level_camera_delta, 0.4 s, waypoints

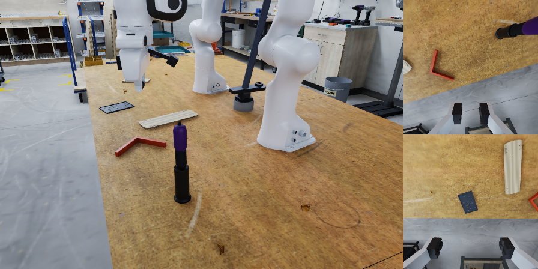R -334 139 1376, 0 100 0, 37 1 -93, 80. L -171 224 778, 0 100 0, 3 0 -100, 24. Camera 509, 0 44 90, 100 0 0

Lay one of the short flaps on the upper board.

R500500500 L586515370499540500500
